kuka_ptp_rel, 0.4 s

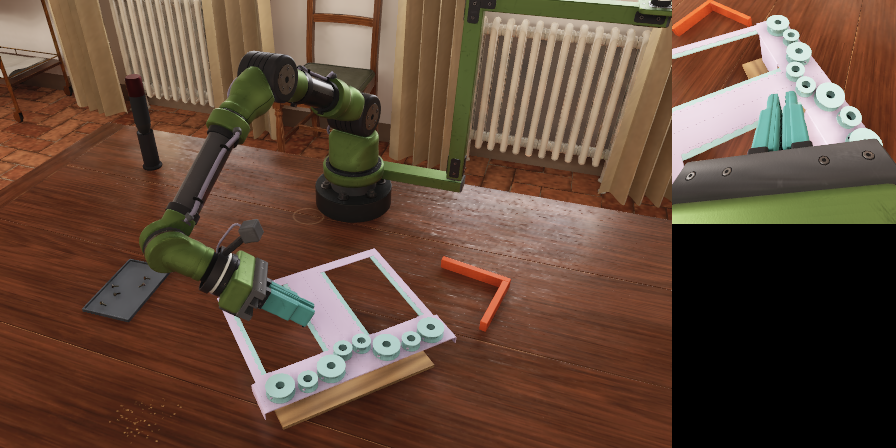R joints 12 53 4 70 11 110 1, 476 89 880, -26 80 -54, 89 42 20, 7. Camera 1028 359 1478, -76 -30 -58, -35 93 -1

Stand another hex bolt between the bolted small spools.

PTP_REL {A1 -5.23, A2 10.26, A3 3.12, A4 -13.39, A5 -1.73, A6 11.84, A7 8.44}
GRIP(14.6)
